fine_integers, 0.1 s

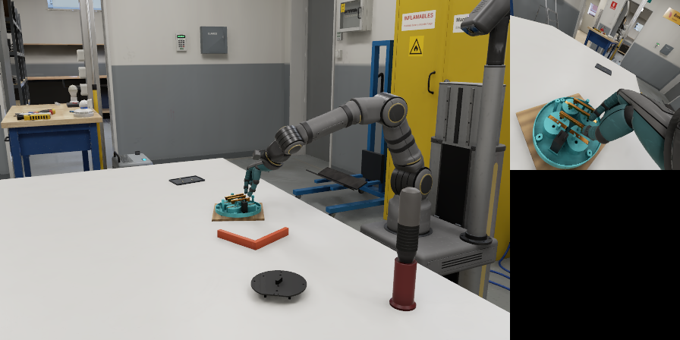R 560 -131 66, 32 -6 -94, 0 -100 6, 5, tips 13 27 104, 13 52 105, 6 37 62. Base. Camera 1079 1083 448, -40 -89 -23, -91 41 -1
56004,-13109,6563,30417,195,5065,508,1272,2683,10439,1300,5238,10538,551,3664,6183,0,0,0

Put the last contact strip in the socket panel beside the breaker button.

56076,-13142,7786,30417,153,5074,539,1290,2712,10442,1296,5238,10535,549,3671,6209,-3,4,0
